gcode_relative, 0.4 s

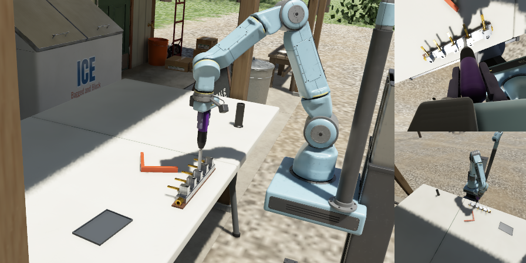R 432 210 211, 1 -1 -100, -19 -98 1, 32. Base. Camera -20 1524 720, 31 -88 -36, -93 -36 9

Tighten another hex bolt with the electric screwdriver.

G91 G1 X-0.4 Y-0.2 Z1.8 A0.0 B0.0 C0.0 S0.0
